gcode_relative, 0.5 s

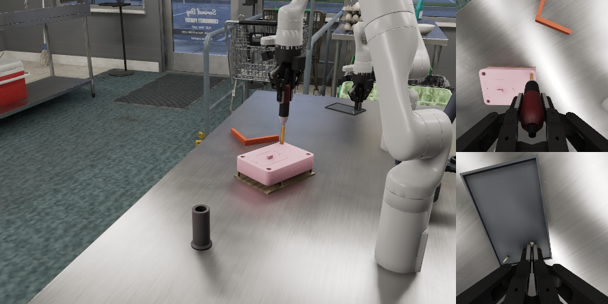R 209 -719 28, 0 0 -100, -62 -79 1, 1. L 401 -78 226, 2 -2 -100, -50 -86 1, 29. Camera 152 1186 579, 29 -87 -39, -95 -32 0

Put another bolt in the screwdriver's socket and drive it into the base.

T1 G91 G1 X6.6 Y8.3 Z21.6 A0.5 B0.4 C1.9 S0.0
T2 G91 G1 X0.0 Y0.0 Z0.0 A0.0 B0.0 C0.0 S0.0
